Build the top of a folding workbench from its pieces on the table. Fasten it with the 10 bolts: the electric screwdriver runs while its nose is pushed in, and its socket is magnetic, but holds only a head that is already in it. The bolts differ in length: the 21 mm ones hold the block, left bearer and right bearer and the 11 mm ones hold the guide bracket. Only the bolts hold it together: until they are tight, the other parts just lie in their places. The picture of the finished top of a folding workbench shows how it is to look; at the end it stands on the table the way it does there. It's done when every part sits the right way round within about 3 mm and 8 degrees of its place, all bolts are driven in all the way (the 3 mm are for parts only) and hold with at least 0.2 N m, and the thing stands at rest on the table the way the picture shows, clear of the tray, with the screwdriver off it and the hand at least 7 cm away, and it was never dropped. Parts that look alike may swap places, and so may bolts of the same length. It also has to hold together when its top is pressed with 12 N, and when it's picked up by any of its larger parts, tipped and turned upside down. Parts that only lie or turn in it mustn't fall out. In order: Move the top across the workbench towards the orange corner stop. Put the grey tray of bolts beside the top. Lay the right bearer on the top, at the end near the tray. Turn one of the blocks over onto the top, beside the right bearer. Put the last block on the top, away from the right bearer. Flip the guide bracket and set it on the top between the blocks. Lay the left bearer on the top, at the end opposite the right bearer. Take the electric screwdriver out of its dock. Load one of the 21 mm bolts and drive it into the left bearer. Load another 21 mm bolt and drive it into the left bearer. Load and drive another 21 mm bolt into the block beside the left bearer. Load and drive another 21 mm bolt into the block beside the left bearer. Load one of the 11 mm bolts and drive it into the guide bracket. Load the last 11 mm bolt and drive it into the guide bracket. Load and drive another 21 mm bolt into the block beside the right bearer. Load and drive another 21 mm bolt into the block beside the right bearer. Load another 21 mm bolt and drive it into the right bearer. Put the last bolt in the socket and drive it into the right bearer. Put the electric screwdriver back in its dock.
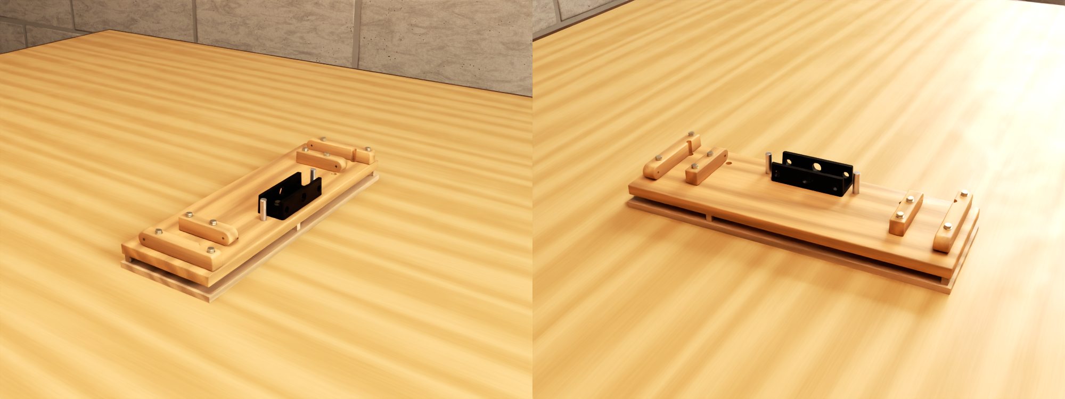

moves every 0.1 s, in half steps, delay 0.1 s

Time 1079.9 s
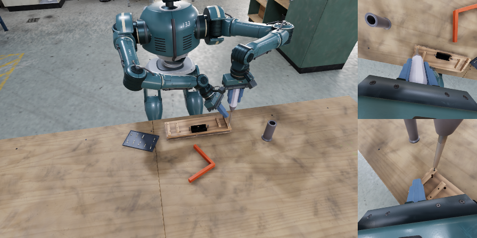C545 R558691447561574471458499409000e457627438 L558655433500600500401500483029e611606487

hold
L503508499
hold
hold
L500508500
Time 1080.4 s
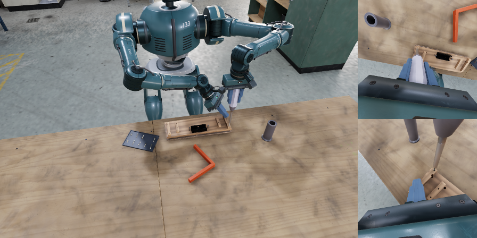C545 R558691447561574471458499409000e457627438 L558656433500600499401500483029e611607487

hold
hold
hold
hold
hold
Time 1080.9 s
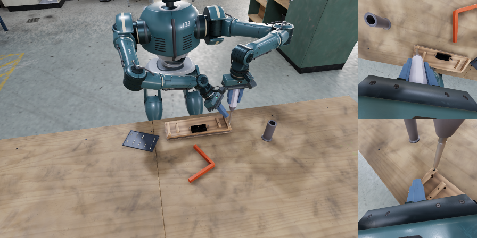C545 R558691447561574471458499409000e457627438 L558656433500600499401500483029e611607487

hold
hold
hold
hold
hold
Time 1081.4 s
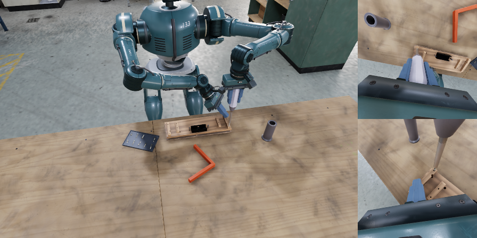C545 R558691447561574471458499409000e457627438 L558656433500600499401500483029e611607487

hold
hold
hold
hold
hold
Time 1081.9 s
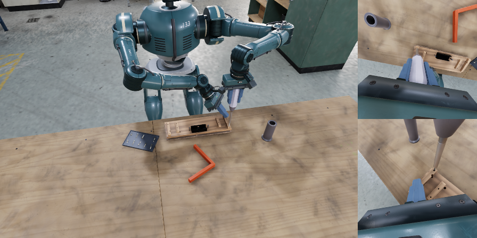C545 R558691447561574471458499409000e457627438 L558656433500600499401500483029e611607487

hold
L502506501
L502504501
L502502501
L501500498
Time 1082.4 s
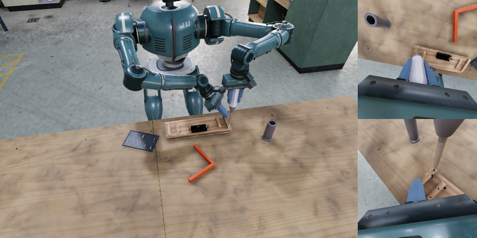C545 R558691447561574471458499409000e457627438 L558656433500600499401500483029e611607487

L501496498
L501494498
L500488500
L498486504
L498490504
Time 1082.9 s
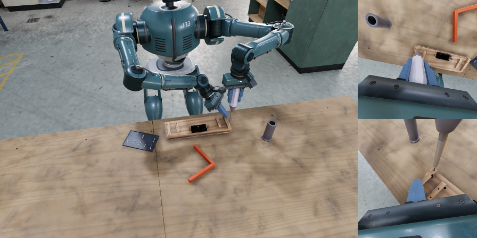C545 R558691447561574471458499409000e457627438 L558654433500600500401500483029e611606487

hold
L500498500
hold
hold
hold
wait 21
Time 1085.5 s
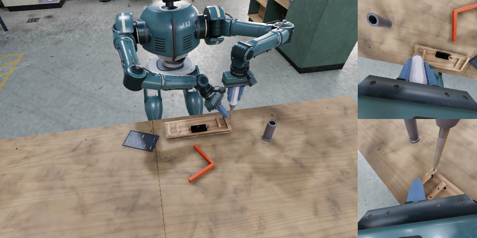C545 R558691447561574471458499409000e457627438 L558653433500600499401500483029e611606487

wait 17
L501500498
L503502497
L503504497
L503506497
L501506498
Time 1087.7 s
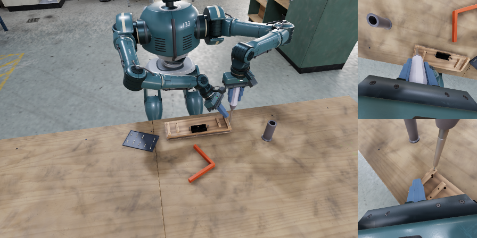C545 R558691447561574471458499409000e457627438 L558654433500600499401500483029e611606487

L501506498
L500506500
L500506500
L500506500
L500508500
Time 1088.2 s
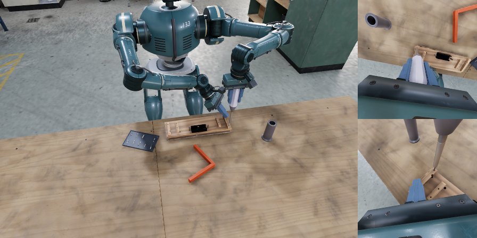C545 R558691447561574471458499409000e457627438 L558655433500600499401500483029e611607487

L500510500
hold
hold
L502508501
hold
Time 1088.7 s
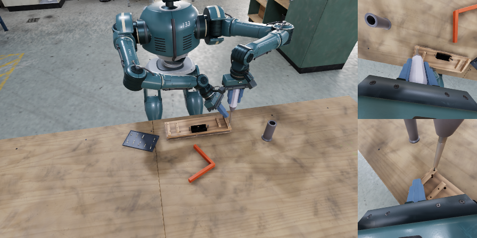C545 R558691447561574471458499409000e457627438 L558656433500600499401500483029e611607487

hold
hold
hold
hold
hold
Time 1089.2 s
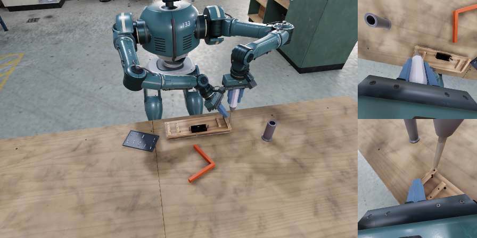C545 R558691447561574471458499409000e457627438 L558656433500600499401500483029e611607487

hold
hold
hold
hold
hold
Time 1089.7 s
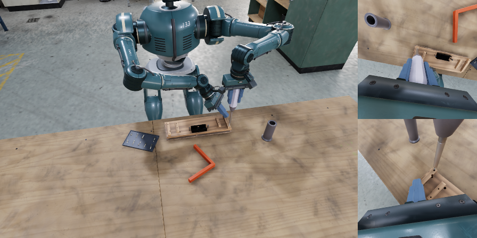C545 R558691447561574471458499409000e457627438 L558656433500600499401500483029e611607487

hold
hold
hold
hold
hold
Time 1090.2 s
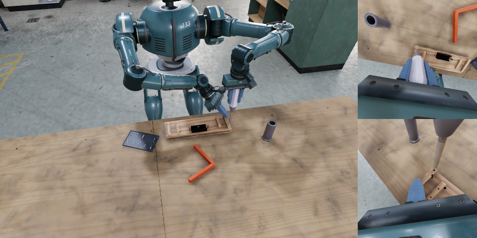C545 R558691447561574471458499409000e457627438 L558656433500600499401500483029e611607487

hold
hold
L501506498
L500504500
L500500500
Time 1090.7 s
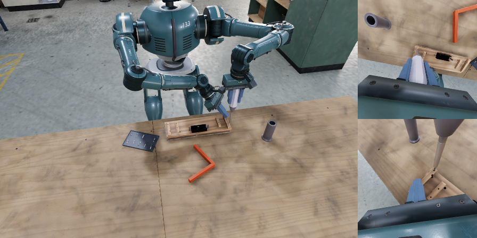C545 R558691447561574471458499409000e457627438 L558656433500600499401500483029e611607487

L499498502
hold
L500502500
L500504500
L500508500
L502510501
hold
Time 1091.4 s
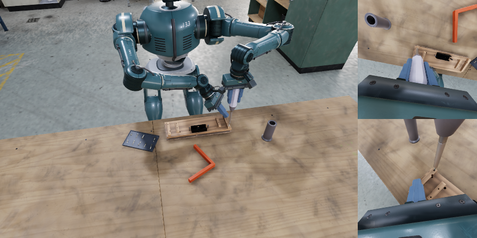C545 R558691447561574471458499409000e457627438 L558656433500600499401500483029e611607487

L502508501
hold
hold
hold
hold
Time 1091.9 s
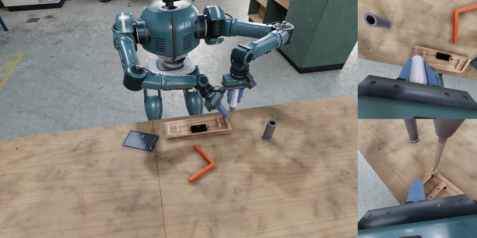C545 R558691447561574471458499409000e457627438 L558656433500600499401500483029e611607487

hold
hold
hold
hold
hold
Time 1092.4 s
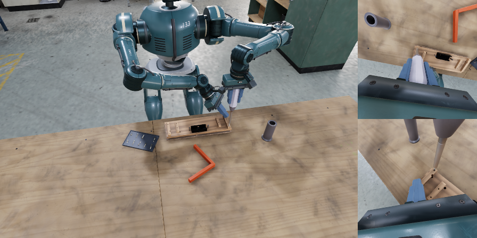C545 R558691447561574471458499409000e457627438 L558656433500600499401500483029e611607487

hold
hold
hold
hold
hold
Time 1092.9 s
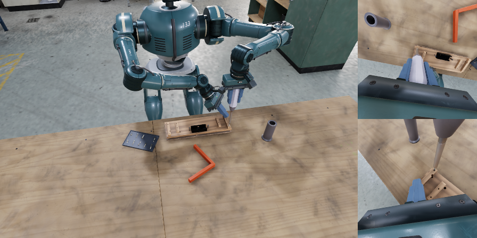C545 R558691447561574471458499409000e457627438 L558656433500600499401500483029e611607487

hold
hold
hold
hold
hold
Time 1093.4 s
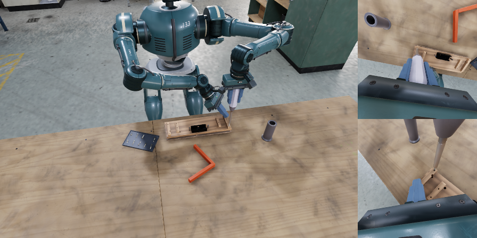C545 R558691447561574471458499409000e457627438 L558656433500600499401500483029e611607487

hold
L503504499
L503500499
L501498498
L501498498
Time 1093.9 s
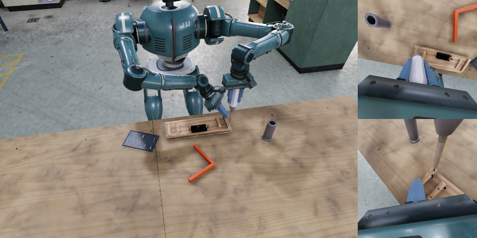C545 R558691447561574471458499409000e457627438 L558655433500600499401500483029e611607487

L501500498
L503504499
L500506500
L500508500
L500510500
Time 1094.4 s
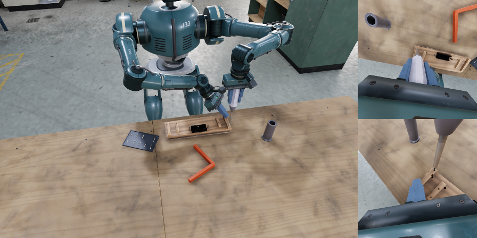C545 R558691447561574471458499409000e457627438 L558656433500600499401500483029e611607487

L500510500
hold
hold
hold
hold
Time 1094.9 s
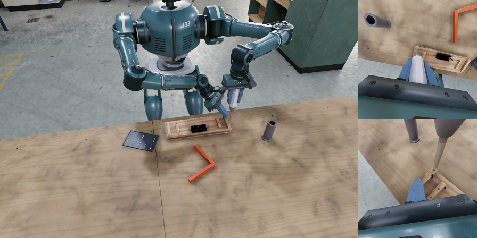C545 R558691447561574471458499409000e457627438 L558656433500600499401500483029e611607487

hold
hold
hold
hold
hold
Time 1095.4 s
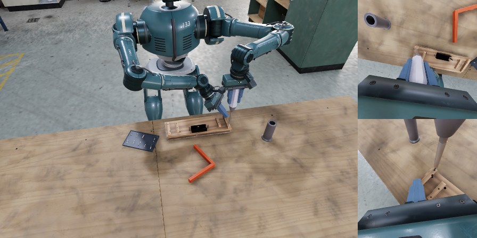C545 R558691447561574471458499409000e457627438 L558656433500600499401500483029e611607487

hold
hold
hold
hold
hold
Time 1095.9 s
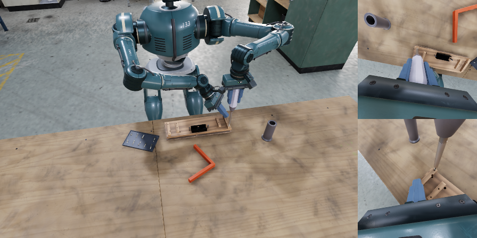C545 R558691447561574471458499409000e457627438 L558656433500600499401500483029e611607487

hold
hold
hold
hold
hold
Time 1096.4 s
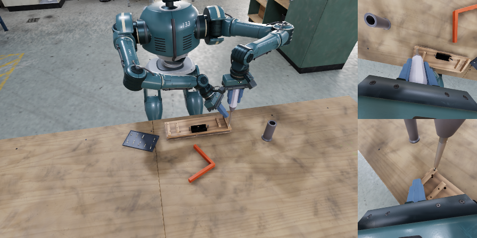C545 R558691447561574471458499409000e457627438 L558656433500600499401500483029e611607487

L503506499
L503502499
L502500501
L501498503
L502498501
